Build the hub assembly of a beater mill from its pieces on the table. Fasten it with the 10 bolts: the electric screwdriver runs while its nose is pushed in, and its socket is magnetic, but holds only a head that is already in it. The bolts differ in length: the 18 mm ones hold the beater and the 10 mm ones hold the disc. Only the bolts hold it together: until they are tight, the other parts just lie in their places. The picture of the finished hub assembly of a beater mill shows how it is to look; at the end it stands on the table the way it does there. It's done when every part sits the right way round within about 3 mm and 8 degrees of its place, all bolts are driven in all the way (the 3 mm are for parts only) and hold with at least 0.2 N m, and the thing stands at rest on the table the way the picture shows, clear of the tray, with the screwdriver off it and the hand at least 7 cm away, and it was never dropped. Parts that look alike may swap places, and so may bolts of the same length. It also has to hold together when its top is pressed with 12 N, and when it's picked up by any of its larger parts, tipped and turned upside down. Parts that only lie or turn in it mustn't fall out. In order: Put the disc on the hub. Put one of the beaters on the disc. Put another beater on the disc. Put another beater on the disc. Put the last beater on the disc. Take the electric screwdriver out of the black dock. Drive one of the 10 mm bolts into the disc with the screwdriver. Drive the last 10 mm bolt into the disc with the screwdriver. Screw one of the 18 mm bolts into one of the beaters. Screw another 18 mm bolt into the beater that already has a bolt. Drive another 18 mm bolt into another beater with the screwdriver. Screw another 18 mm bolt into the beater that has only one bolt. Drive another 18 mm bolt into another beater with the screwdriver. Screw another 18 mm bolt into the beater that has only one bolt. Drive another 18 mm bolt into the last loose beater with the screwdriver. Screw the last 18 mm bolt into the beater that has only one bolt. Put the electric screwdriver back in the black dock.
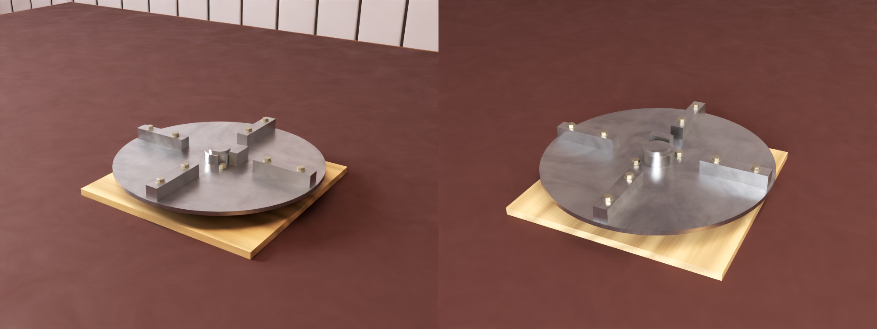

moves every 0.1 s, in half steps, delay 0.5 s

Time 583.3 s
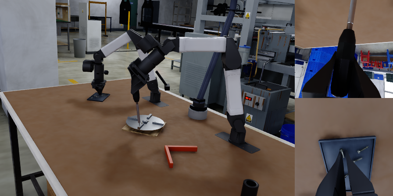C519 R436635654501600501600499496008 L488585529426567507491500400028

L519476499503500524500
L515482501
L511486501
L506484501
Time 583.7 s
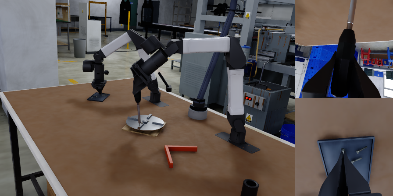C519 R436635654502600501600498496002 L491585530422562507490500400028

hold
hold
hold
hold
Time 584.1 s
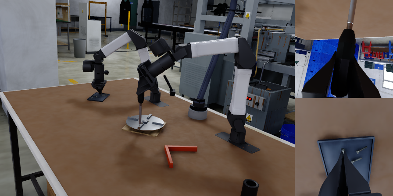C519 R436635654502600501600498496002 L495585529417556508490500400028

hold
hold
hold
hold
